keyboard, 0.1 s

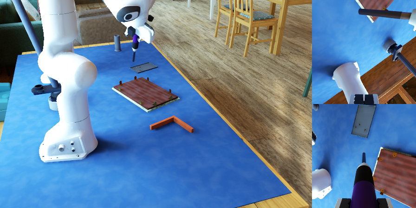R -108 481 1565, -15 87 47, 73 42 -54, 31. L -170 513 1731, -52 72 -46, 2 -53 -85, 2. Camera 758, -1 49 87, 100 2 0

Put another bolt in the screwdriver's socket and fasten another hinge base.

R> x31 L> d4 f10 s2 i1 q3 j3 x2
